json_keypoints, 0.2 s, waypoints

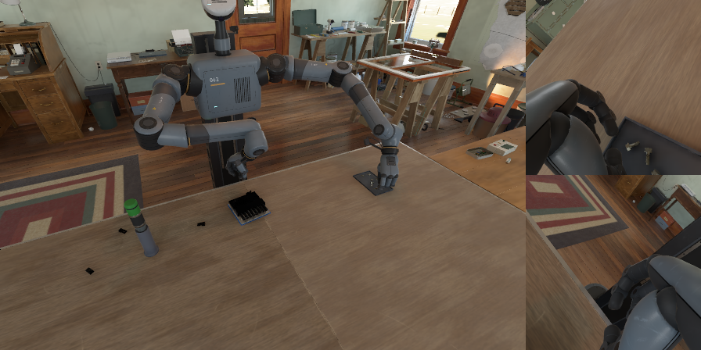R 346 -65 68, 0 0 -100, -93 -37 0, 8, tips 17 29 108, 25 63 109, 6 44 75, -13 40 67. L 594 480 24, 0 0 -100, -87 49 0, 5, tips 17 -31 108, 25 -61 109, 6 -44 75, -13 -40 67. Base. Camera 1181 -288 722, -74 30 -60, 38 92 -2
{"right": {"points": [346.3, -64.9, 188.4, 359.3, -59.5, 68.5, 333.4, -69.9, 68.4], "thumb": [17.5, 29.3, 107.7], "index": [25.4, 63.3, 108.7], "middle": [5.6, 44.1, 75.2], "ring": [-13.1, 40.1, 66.7]}, "left": {"points": [594.4, 480.6, 144.1, 583.6, 486.1, 24.1, 605.1, 473.9, 24.1], "thumb": [17.1, -31.4, 107.6], "index": [25.2, -61.3, 109.0], "middle": [5.6, -44.0, 74.9], "ring": [-13.1, -40.4, 66.8]}, "base": [0.0, 0.0, 0.000]}

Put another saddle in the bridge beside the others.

{"right": {"points": [355.2, -53.4, 188.3, 367.3, -46.2, 68.3, 343.0, -60.4, 68.3], "thumb": [17.5, 29.1, 107.8], "index": [25.3, 63.5, 108.8], "middle": [5.6, 44.2, 75.4], "ring": [-13.2, 40.1, 66.8]}, "left": {"points": [594.2, 480.5, 143.9, 584.1, 486.5, 23.9, 605.2, 474.4, 24.0], "thumb": [17.2, -31.5, 107.6], "index": [25.0, -60.8, 109.2], "middle": [5.6, -44.1, 75.0], "ring": [-13.2, -40.4, 66.9]}, "base": [0.1, 0.0, 0.000]}
